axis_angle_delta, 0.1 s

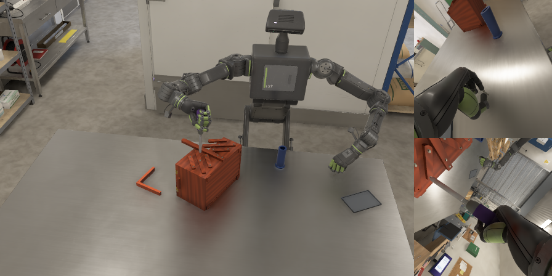R 670 -331 1165, 89 39 -24, -44 88 -19, 0, tips 35 62 103, 20 35 71, 5 35 70, -9 31 65, -21 38 54. L 427 284 781, -1 -5 -100, -39 92 -4, 1, tips 18 -35 107, 18 -59 108, 6 -44 74, -10 -40 66, -21 -39 59. Base. Camera 1958 -255 2090, -80 -4 -60, -7 100 1

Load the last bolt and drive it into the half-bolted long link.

right position: 0.0 0.0 0.0; rotation: -0.25 0.97 -0.04 0.3; thumb: -0.1 0.2 -0.1; index: 0.2 1.1 -1.6; middle: -0.1 0.8 -1.2; ring: -0.1 1.1 -1.4; little: 0.1 0.0 0.0
left position: -0.3 0.2 -0.1; rotation: -0.09 -0.05 0.99 18.4; gripper: 0.0; thumb: 0.0 0.0 0.0; index: 0.0 0.0 0.0; middle: 0.0 0.0 0.0; ring: 0.0 0.0 0.0; little: 0.0 0.0 0.0
base: 0.0 0.0 0.0
